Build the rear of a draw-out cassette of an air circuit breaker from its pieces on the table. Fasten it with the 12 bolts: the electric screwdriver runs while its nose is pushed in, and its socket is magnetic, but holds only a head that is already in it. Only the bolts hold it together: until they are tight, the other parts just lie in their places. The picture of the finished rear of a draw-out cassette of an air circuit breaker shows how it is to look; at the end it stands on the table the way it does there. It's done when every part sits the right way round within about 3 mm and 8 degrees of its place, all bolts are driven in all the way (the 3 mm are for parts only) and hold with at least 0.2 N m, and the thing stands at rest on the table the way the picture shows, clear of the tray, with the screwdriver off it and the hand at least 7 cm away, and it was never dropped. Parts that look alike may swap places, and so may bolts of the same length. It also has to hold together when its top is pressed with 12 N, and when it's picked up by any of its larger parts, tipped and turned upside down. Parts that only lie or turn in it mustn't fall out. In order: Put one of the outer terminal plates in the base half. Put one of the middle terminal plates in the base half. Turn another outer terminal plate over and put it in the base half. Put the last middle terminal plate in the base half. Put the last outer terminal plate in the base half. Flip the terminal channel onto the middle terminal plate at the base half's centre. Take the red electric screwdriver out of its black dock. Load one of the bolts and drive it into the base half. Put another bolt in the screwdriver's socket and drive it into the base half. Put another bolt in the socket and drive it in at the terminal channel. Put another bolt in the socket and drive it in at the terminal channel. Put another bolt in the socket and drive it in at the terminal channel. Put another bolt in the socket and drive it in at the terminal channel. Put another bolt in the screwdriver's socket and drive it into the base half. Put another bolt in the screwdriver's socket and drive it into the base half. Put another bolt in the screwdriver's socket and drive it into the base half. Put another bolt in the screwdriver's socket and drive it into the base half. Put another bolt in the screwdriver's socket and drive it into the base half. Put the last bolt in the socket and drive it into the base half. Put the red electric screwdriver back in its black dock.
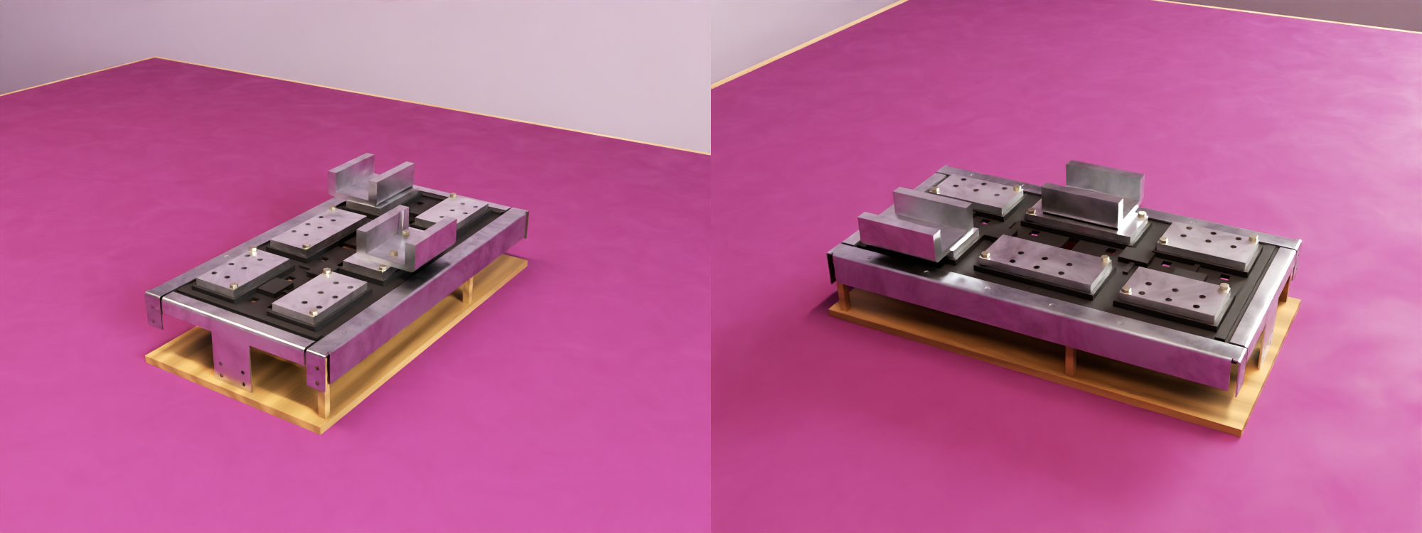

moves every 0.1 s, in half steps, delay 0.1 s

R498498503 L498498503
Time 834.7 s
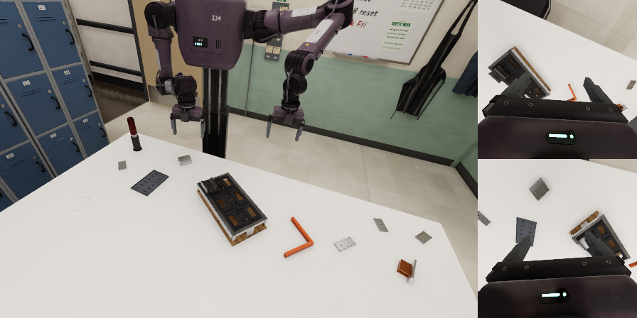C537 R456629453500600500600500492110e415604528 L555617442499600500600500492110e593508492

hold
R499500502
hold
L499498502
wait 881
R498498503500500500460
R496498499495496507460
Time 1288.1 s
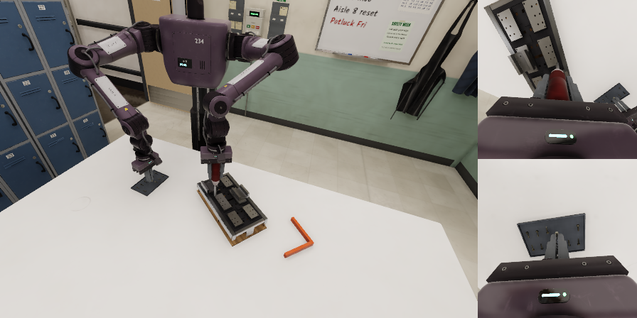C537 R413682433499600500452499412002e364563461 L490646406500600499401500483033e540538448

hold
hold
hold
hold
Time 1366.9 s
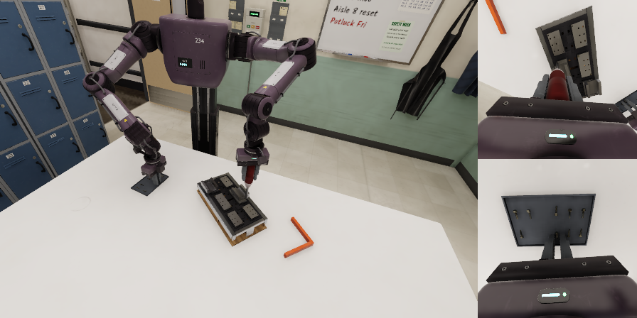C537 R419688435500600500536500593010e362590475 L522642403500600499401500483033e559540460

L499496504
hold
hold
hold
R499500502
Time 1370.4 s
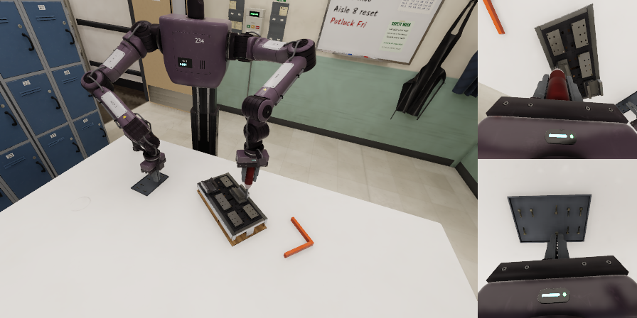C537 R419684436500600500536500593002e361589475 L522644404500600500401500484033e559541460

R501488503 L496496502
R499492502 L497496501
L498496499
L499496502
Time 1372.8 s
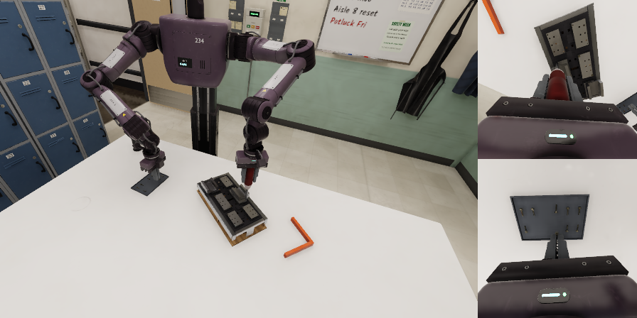C537 R419682436500600500536500593002e361588474 L522645404500600499401500484033e559541459

hold
L500506507
L499506504
hold
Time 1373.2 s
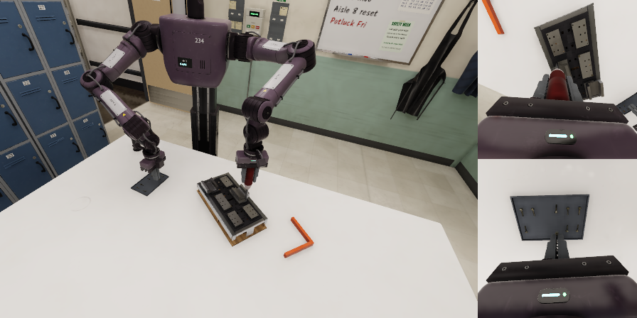C537 R419682436500600500536500593002e361588474 L522646404500600499401500484033e559541460

hold
hold
hold
L500508507
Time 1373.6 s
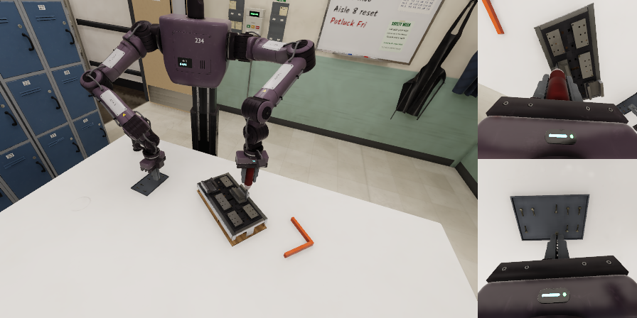C537 R419682436500600500536500593002e361588474 L522646404500600499401500484033e559541459

hold
hold
hold
hold
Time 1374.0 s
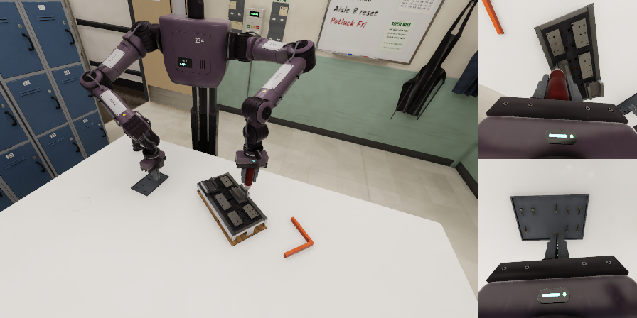C537 R419682436500600500536500593002e361588474 L522646404501600499401500484033e559542459

hold
L501508506
hold
hold
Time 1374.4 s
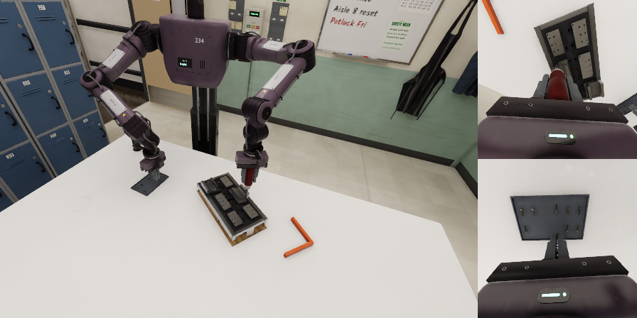C537 R419682436500600500536500593002e361588474 L522646404500600499401500484033e559542459

hold
hold
hold
hold
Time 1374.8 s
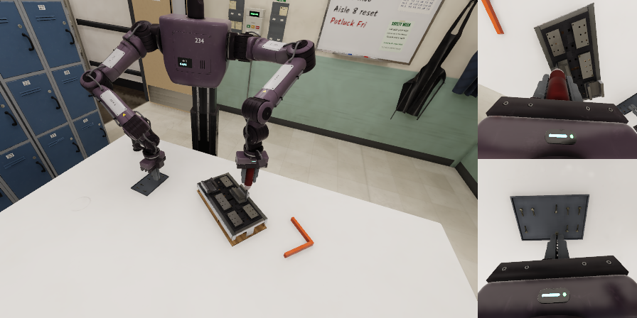C537 R419682436500600500536500593002e361588474 L522646404500600499401500484033e559542459

hold
hold
hold
L500508507
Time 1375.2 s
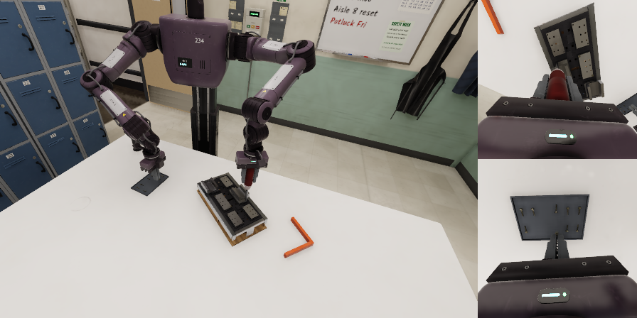C537 R419682436500600500536500593002e361588474 L522646404500600499401500484033e559542459

hold
hold
hold
hold
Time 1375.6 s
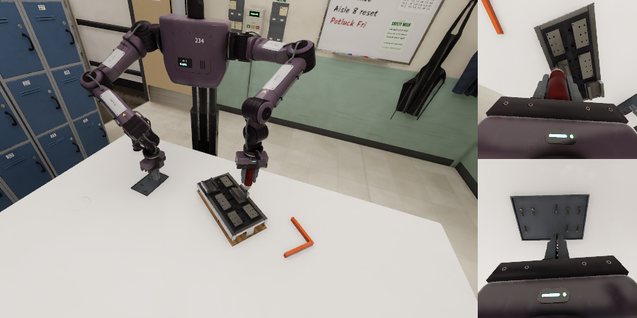C537 R419682436500600500536500593002e361588474 L522646404500600499401500484033e559542459

hold
hold
hold
L498506506502500501500
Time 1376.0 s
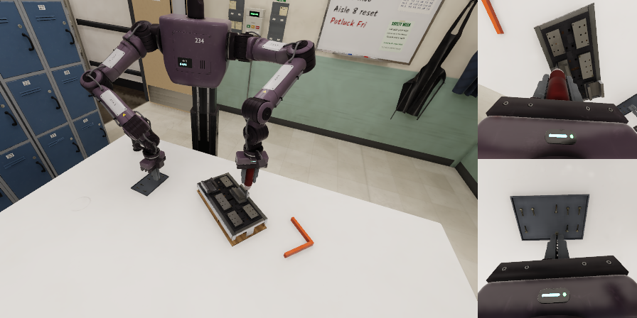C537 R419682436500600500536500593002e361588474 L522646404500600499401500484033e559542459

hold
hold
hold
hold
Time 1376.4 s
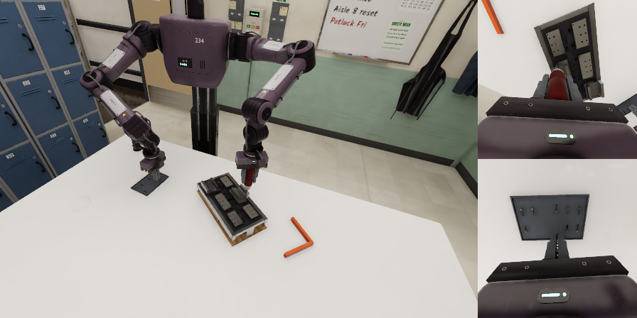C537 R419682436500600500536500593002e361588474 L522646404500600499401500483033e559542459

hold
hold
hold
hold
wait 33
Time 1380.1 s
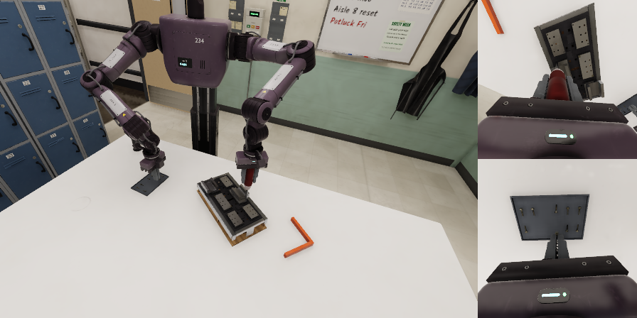C537 R419682436500600500536500593002e361588474 L522646404500600499401500484033e559542459

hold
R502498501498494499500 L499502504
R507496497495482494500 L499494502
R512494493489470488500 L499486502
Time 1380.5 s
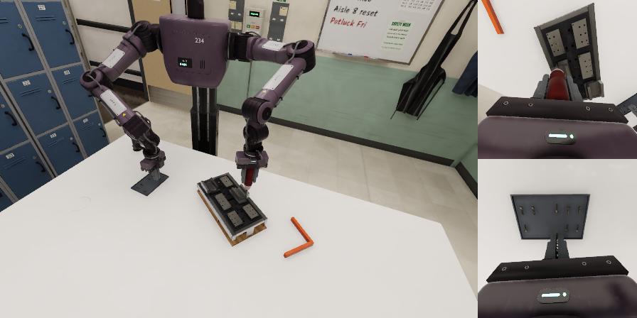C537 R420682435501600499533500595002e361588474 L522646404500600499401500484033e559542459

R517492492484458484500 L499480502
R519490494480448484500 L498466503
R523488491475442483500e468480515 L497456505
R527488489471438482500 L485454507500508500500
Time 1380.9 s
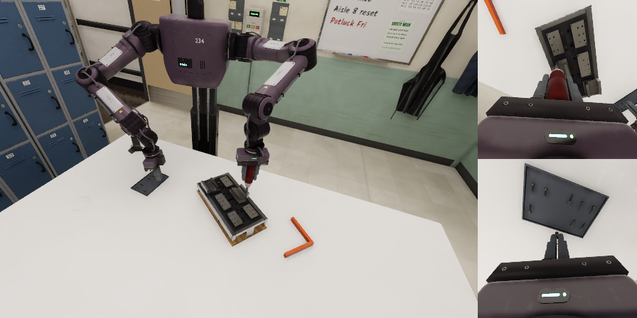C537 R424680433514598489499511599003e355586478 L522641404500600499401500484033e560540460

R525488488466438482500 L464458510500522500500e482476490
R525488488462438484500 L439470514501536498500
R525486488460440487500 L421482516500548500500
R524486490458442491500 L410490518500554500500
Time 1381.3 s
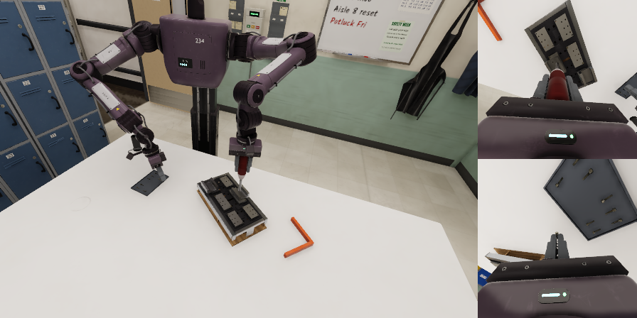C537 R430678430534591476457538582002e348583482 L513634406500600500400500505033e557535459

R526486491454444493500 L406492521500556500500
R527484489450446495500 L408490522500558500500e442484468
R525484488447448496500 L408490522499558502500
R526484491446450497500 L409490520499556502500
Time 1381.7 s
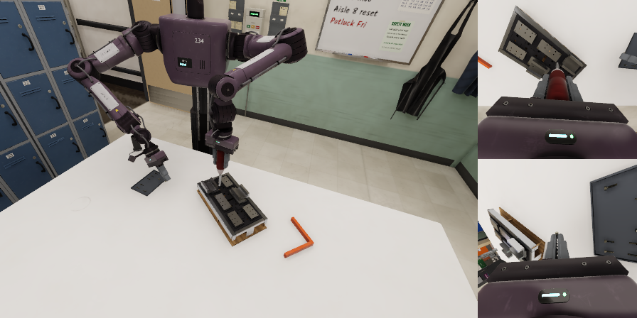C537 R436674427551578464432562539002e344581486 L492632410500600500412500547033e547532453

R524484493444454500500e501504498 L409492523500556500500
R524484490440456503500 L412490520500554500500
R525484488437458503500 L416492520500552500500e429488480
R527482492437462503500 L427492518500546500500
